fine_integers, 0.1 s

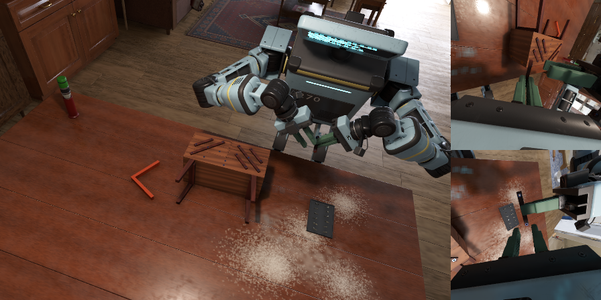R 468 -30 308, 0 70 -71, 0 71 70, 24. L 432 7 285, 0 -70 -71, 0 -71 70, 5. Base. Camera 1270 -135 1019, -67 -14 -73, -30 95 9
46778,-2999,30816,-50,29057,11883,2424,43248,727,28522,23629,-40,34,471,0,0,0

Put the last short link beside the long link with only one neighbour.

46764,-2502,30343,-21,29047,11878,2425,43281,754,28507,23615,14,41,0,-1,3,-1
